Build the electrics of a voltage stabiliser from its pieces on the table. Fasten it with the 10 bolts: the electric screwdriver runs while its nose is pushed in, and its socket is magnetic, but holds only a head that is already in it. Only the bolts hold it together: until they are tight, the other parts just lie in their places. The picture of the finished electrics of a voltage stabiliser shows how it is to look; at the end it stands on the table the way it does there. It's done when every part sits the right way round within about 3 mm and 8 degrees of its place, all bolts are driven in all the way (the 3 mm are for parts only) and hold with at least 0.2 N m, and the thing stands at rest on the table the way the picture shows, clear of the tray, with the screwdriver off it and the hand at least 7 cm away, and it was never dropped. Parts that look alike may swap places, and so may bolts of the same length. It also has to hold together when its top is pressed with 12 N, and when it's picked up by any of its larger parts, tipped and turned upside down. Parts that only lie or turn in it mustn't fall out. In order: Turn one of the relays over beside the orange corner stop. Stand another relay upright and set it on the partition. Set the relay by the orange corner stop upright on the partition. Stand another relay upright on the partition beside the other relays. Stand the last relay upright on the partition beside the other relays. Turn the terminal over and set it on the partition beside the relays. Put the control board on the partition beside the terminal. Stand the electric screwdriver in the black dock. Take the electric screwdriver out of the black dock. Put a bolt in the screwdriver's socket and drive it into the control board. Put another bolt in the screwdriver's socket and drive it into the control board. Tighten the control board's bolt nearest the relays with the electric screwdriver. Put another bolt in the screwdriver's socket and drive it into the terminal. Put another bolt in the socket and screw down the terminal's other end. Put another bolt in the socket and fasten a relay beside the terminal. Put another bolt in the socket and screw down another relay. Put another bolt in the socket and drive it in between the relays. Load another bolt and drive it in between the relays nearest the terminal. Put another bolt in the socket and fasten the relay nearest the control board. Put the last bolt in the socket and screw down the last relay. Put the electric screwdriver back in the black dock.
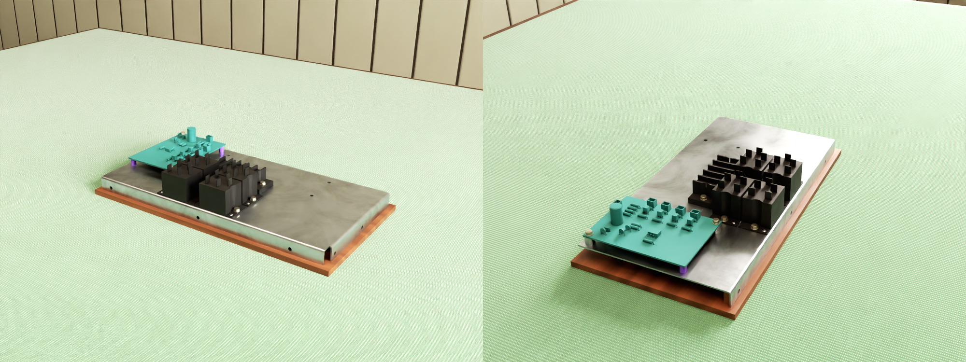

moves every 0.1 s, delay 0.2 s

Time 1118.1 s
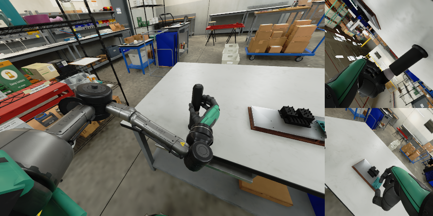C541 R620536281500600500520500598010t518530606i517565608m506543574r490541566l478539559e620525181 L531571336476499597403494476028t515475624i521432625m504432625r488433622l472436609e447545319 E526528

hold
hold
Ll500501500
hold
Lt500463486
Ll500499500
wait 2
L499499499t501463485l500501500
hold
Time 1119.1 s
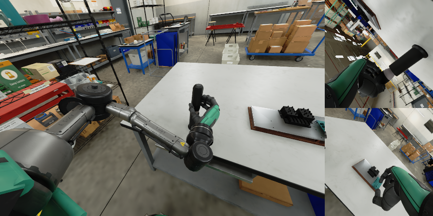C541 R620536281500600500520500598010t518530606i517565608m506543574r490541566l478539559e620525181 L531571336476499597403494476028t515475624i521432625m504432625r488433622l473435609e447545319 E526528

hold
hold
Ll500499500
hold
hold
Ll500501500
hold
hold
Ll499499500
Lt500463485
hold
hold
Ll500501500
hold
hold
Ll500499500
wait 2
Lt500466487i499522492m500511496l500501500
Lt499484496i500510497m500505498r500502500l500501500
Lt500501500i501500500m500499500r500499500l500499500
Li500499500
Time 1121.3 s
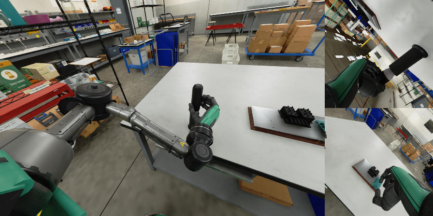C541 R620536281500600500520500598010t518530606i517565608m506543574r490541566l478539559e620525181 L531571336476499597403495476028t515475624i521432625m504432625r488433622l472435609e447545319 E526528

Lt500501500i500499500m500498500r500498500l500497500
L500500499t499501500i500498500m500498500r500497500l500497500
Lt499503500i500497500m500496500r500496500l500496500
Lt499510499i500491499m500491500r500491500l500487500
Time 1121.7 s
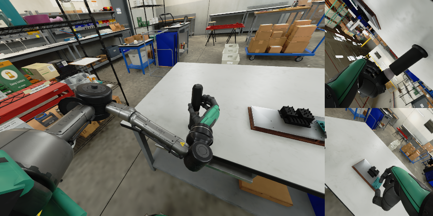C541 R620536281500600500520500598010t518530606i517565608m506543574r490541566l478539559e620525181 L531571336476499597403494476033t516477625i521429625m504430625r488432622l472434609e447545320 E526528

Lt500513500i500487500m500486501r500487500l500484500
Lt500515500i500483500m500483500r500486500l500481499
Lt500516500i500483500m500482500r500483500l500484497
Lt500516500i500483500m500483500r500484499l500486495
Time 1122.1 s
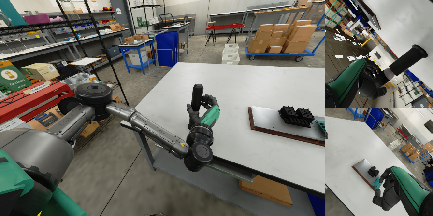C541 R620536281500600500520500598010t518530606i517565608m506543574r490541566l478539559e620525181 L531571335476499597403494476051t515486624i521420625m504420625r488422622l472421610e447545320 E526528

Lt500517499i500488500m500485500r500485500l500488494
Li500493499
Li500496499r500493500l499492496
Li500497499r500495500
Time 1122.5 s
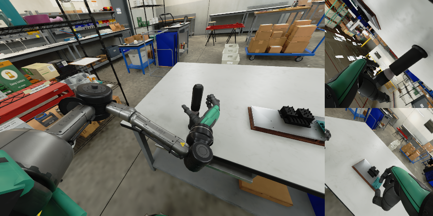C541 R620536281500600500520500598010t518530606i517565608m506543574r490541566l478539559e620525181 L531571335476499597403494476093t515506624i521398625m504398626r488401622l473404606e447545320 E526528

hold
hold
hold
hold
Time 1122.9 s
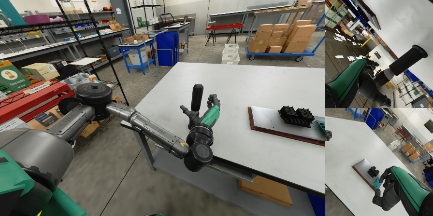C541 R620536281500600500520500598010t518530606i517565608m506543574r490541566l478539559e620525181 L531571335476499597403494476096t515512623i521394624m504394625r487393622l472396602e447545320 E526528

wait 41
L499500495497500501500
L499502489494500502500
L499503487492500502500
L499502489493500501500
L500501493
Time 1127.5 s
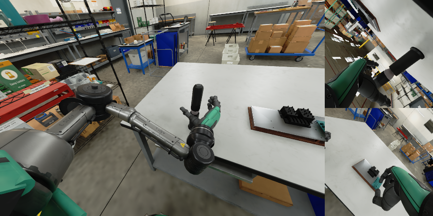C541 R620536281500600500520500598010t518530606i517565608m506543574r490541566l478539559e620525181 L531572333476504597403491477096t515512623i521394624m504394625r487393622l472396602e447545319 E526528

L500500497498500500500
hold
hold
hold
